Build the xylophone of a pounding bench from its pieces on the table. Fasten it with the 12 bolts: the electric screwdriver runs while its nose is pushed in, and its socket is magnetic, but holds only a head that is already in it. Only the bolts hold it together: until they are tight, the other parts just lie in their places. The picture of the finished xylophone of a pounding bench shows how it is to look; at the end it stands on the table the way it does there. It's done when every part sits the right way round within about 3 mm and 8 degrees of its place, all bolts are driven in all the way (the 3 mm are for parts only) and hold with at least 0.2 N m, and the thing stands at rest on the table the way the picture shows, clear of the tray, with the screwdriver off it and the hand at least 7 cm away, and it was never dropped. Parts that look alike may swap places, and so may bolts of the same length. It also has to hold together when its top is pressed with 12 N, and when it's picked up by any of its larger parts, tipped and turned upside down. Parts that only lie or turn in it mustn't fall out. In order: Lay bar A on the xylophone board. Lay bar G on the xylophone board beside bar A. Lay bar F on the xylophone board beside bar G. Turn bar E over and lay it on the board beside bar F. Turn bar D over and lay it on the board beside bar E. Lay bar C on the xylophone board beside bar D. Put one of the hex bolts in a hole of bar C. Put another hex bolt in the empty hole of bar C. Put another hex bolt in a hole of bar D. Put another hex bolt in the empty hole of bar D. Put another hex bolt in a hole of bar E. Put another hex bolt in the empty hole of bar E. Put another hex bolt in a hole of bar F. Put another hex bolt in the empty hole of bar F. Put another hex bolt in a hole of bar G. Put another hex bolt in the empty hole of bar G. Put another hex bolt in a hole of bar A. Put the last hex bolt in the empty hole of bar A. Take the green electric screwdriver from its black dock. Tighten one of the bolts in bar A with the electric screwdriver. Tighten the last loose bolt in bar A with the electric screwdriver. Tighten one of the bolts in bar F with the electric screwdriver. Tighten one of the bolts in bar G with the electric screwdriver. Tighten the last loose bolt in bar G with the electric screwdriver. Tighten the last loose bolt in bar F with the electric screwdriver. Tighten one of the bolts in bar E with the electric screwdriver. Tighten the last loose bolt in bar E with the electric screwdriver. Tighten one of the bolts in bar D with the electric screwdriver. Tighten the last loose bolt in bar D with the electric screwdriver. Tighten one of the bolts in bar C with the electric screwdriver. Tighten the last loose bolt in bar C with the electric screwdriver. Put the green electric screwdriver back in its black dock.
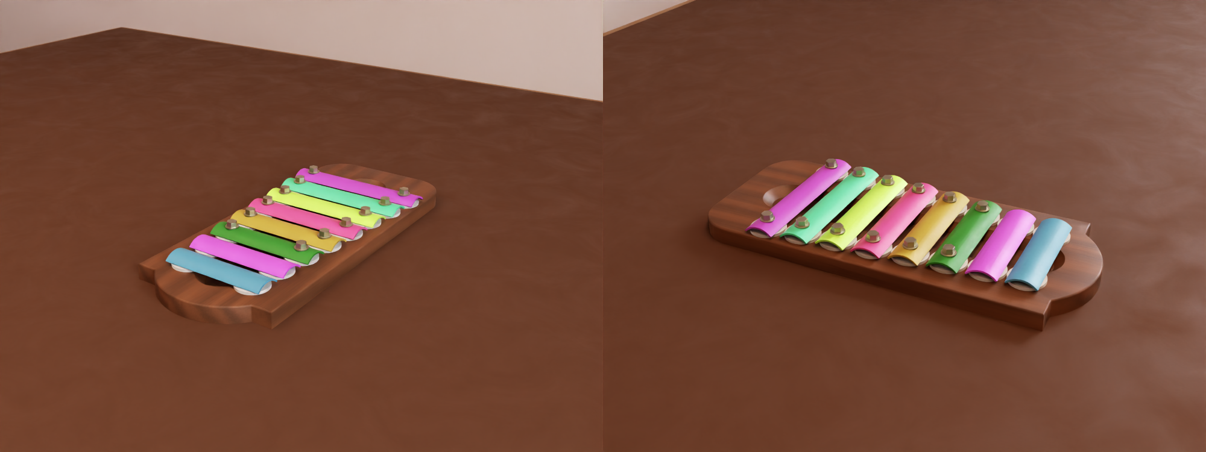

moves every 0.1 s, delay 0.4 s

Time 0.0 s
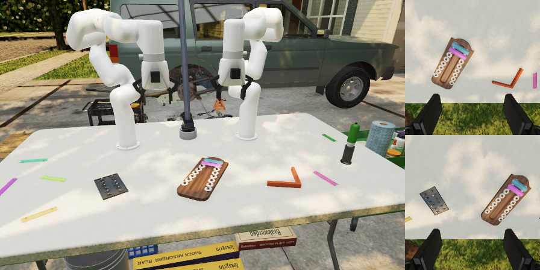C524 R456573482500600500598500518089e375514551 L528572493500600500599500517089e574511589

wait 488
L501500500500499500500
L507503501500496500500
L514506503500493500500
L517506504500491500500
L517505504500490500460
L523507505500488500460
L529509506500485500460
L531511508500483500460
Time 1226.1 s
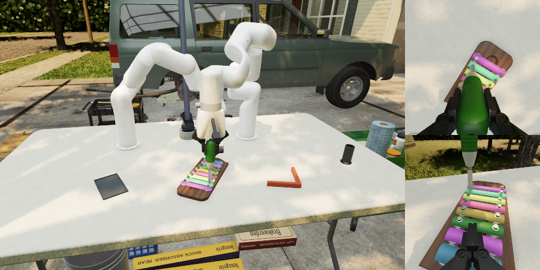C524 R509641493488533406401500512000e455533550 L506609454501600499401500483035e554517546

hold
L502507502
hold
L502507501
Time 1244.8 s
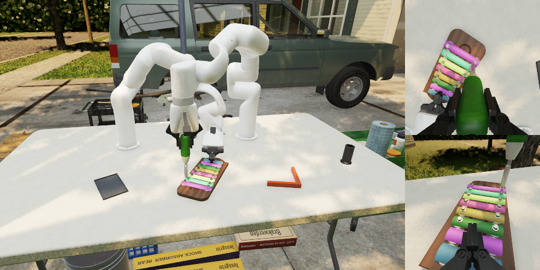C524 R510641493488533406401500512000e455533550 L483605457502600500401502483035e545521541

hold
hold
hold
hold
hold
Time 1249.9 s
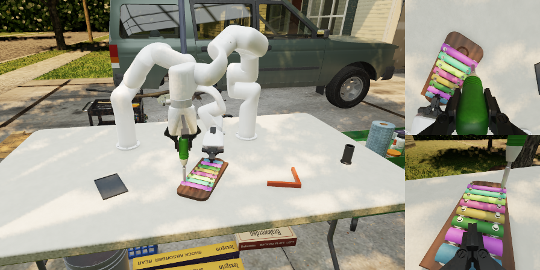C524 R510641493488533406401500512000e455533550 L481607456501600500401501483035e545522539

hold
L501505501
hold
hold
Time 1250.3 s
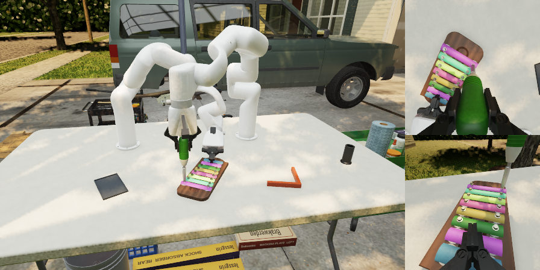C524 R510641493488533406401500512000e455533550 L481607456501600499401501483035e545522540

hold
hold
hold
L501504501
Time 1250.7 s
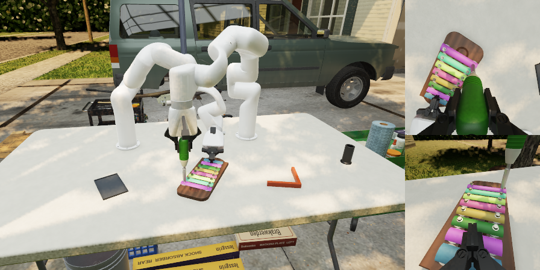C524 R510641493488533406401500512000e455533550 L482608456501600499401501483035e545522540

L501505501
L501506501
L501506501
hold
L501506501
hold
L502507501
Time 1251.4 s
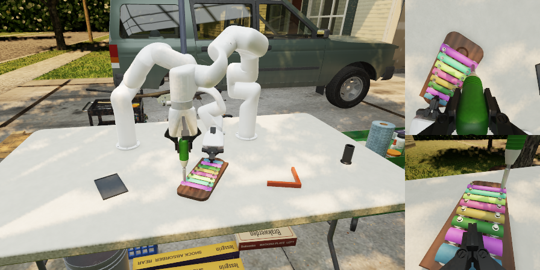C524 R510641493488533406401500512000e455533550 L481608456501600499401501483035e545522540

hold
hold
L501506501
L501507501
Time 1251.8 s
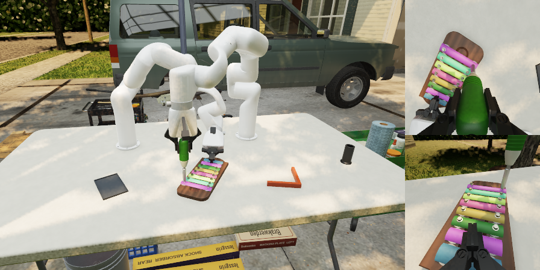C524 R510641493488533406401500512000e455533550 L481609456501600499401501483035e545522539

hold
L501507501
hold
hold
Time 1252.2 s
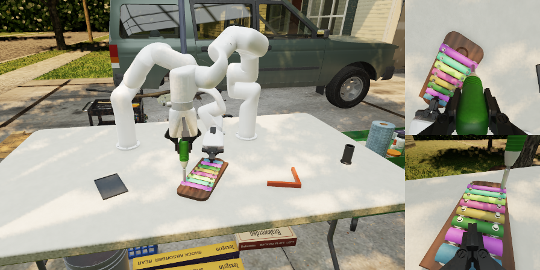C524 R510641493488533406401500512000e455533550 L482609456501600499401500483035e545522539

hold
L502507501
hold
L501507501
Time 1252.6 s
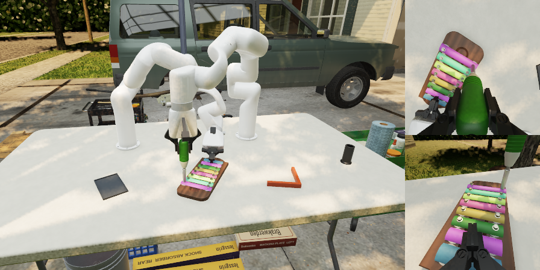C524 R510641493488533406401500512000e455533550 L481609456501600499401501483035e545522539

hold
hold
L502507502
hold
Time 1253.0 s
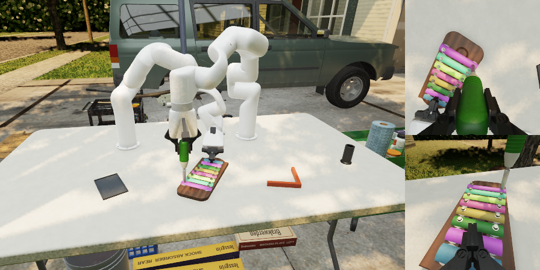C524 R510641493488533406401500512000e455533550 L482610456501600499401500483035e545522539

hold
hold
hold
hold
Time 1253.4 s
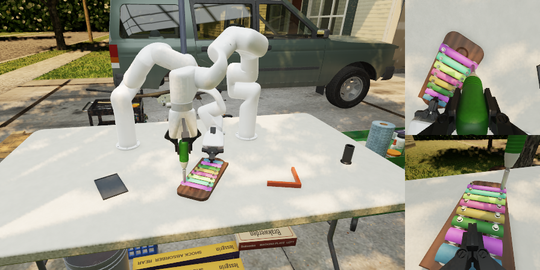C524 R510641493488533406401500512000e455533550 L481610456501600499402501482035e545522539

hold
L501505501
L501502501
L501498500
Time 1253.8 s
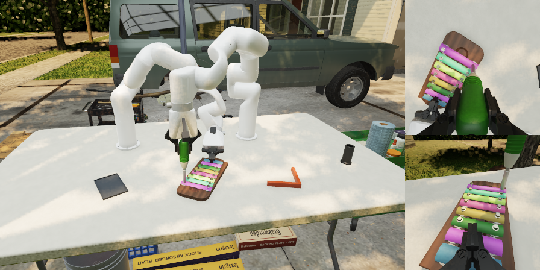C524 R510641493488533406401500512000e455533550 L482610456501600499401500483035e545522539

L501493501
L503490501
L506486499
L512487496
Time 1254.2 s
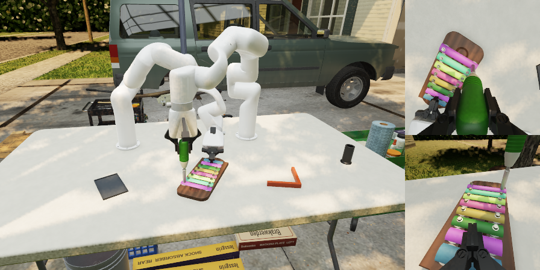C524 R510641493488533406401500512000e455533550 L482609456501600499401501483035e545522539

L520493491
L526497488
L528498487
L526497488
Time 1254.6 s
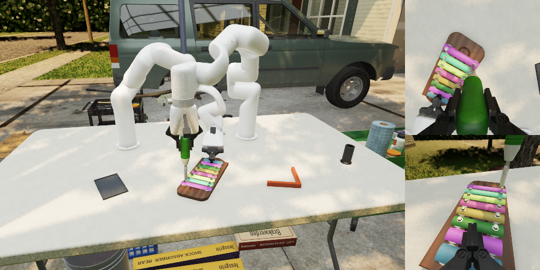C524 R510641493488533406401500512000e455533550 L483606456501600500401501483035e545521540

L528497488
L527500490
L519501493
L512500495
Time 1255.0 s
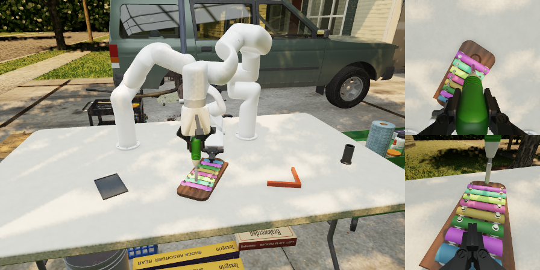C524 R510641493488533406401500512000e455533550 L494605451501600500401501483035e548520541

L505499497
hold
hold
hold
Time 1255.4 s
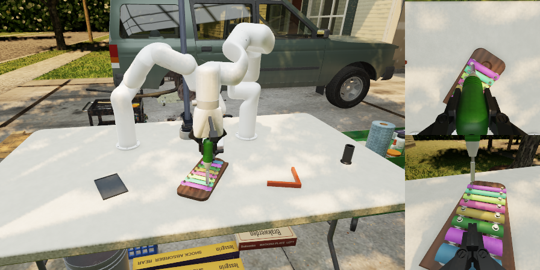C524 R510641493488533406401500512000e455533550 L504605447501600500401501483035e551520541

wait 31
L500500500
L499501500
L499503500
L499502500
L499502501
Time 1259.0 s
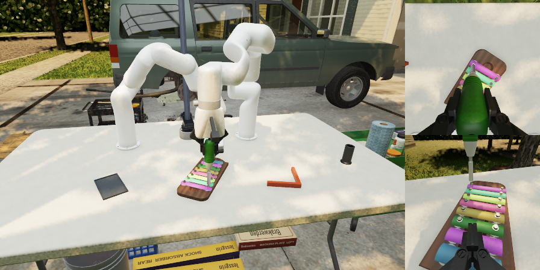C524 R510641493488533406401500512000e455533550 L505605446501600500401501483035e551520540

L499502501
L500502501
L500502502
L500503502
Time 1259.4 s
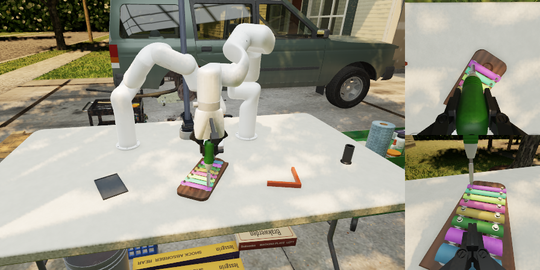C524 R510641493488533406401500512000e455533550 L505606446501600500401501483035e551520540

L500504502
hold
L500504501
hold
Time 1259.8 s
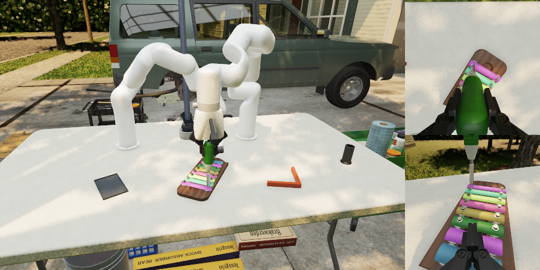C524 R510641493488533406401500512000e455533550 L505607447501600499401501483035e551520540

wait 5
L500504501
L500506502
hold
L500506502
L500507502
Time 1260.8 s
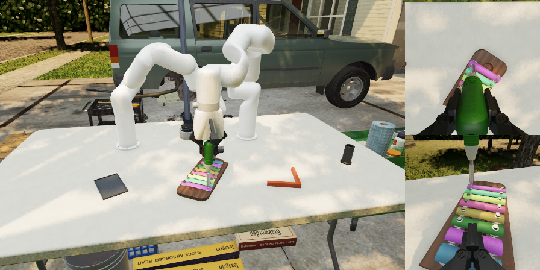C524 R510641493488533406401500512000e455533550 L504607447501600499401501483035e551520540

hold
L500507502
hold
L501507502
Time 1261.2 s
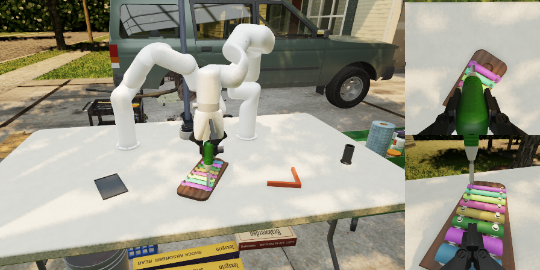C524 R510641493488533406401500512000e455533550 L504607447501600499401501483035e551520541

hold
hold
hold
hold
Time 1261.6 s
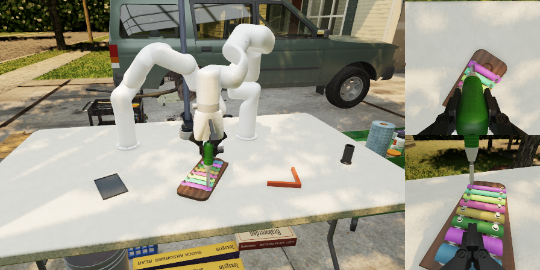C524 R510641493488533406401500512000e455533550 L504608447501600499401501483035e551520541

hold
L500506501
L500507501
hold
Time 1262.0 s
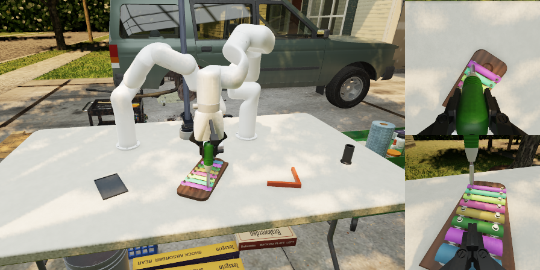C524 R510641493488533406401500512000e455533550 L504608447501600498401501483035e551520541

L500505501
L500507502
L501506502
hold
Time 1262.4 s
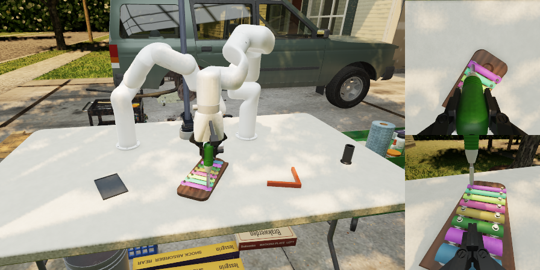C524 R510641493488533406401500512000e455533550 L504609447501600499401501483035e551520540

L501507502
L500507502
L500507502
hold
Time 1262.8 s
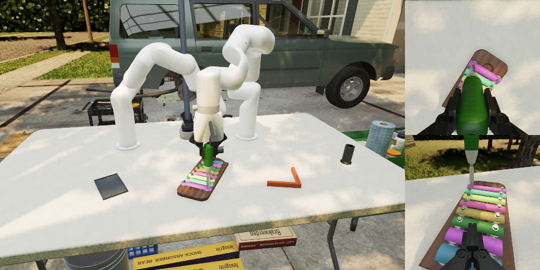C524 R510641493488533406401500512000e455533550 L504609447501600499401501483035e551520540

L501507502
L501508502
hold
L500507502
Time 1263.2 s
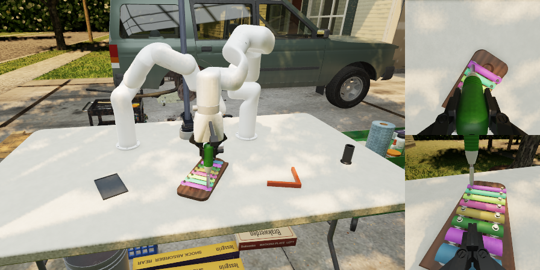C524 R510641493488533406401500512000e455533550 L504610447501600499401501483035e551520540

L500507502
L500508502
hold
L501508502
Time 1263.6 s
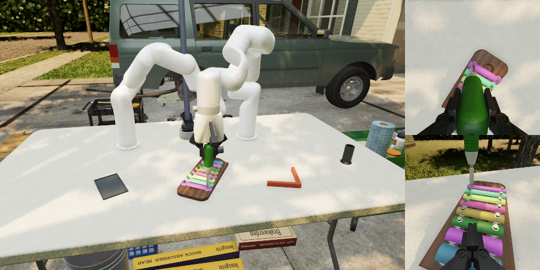C524 R510641493488533406401500512000e455533550 L504610447501600499402501482035e551520540

hold
hold
hold
hold
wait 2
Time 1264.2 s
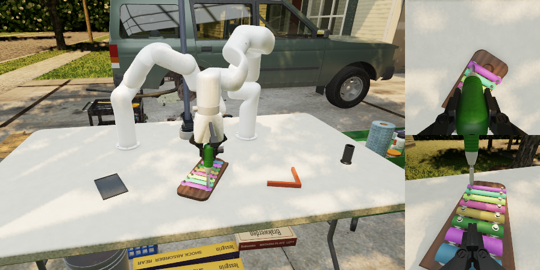C524 R510641493488533406401500512000e455533550 L504610447501600499401501483035e551520540

L500509502
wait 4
Le496500501
hold
hold
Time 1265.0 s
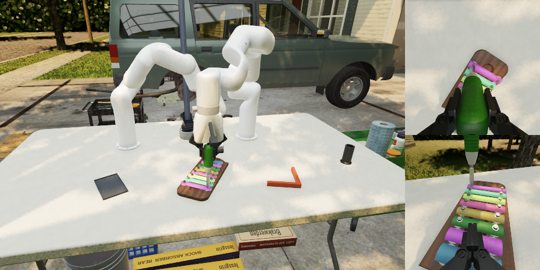C524 R510641493488533406401500512000e455533550 L504610447501600499401501483035e551520540

hold
hold
hold
hold
